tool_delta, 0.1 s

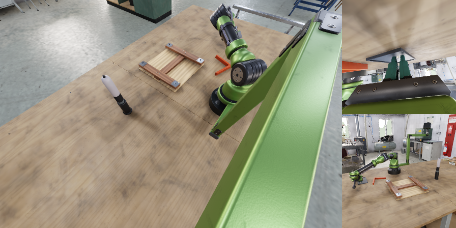R 463 506 758, 42 64 -64, 83 1 55, 10. Camera 527, 0 88 47, 100 0 0

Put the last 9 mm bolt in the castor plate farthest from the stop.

R501500501500500500490
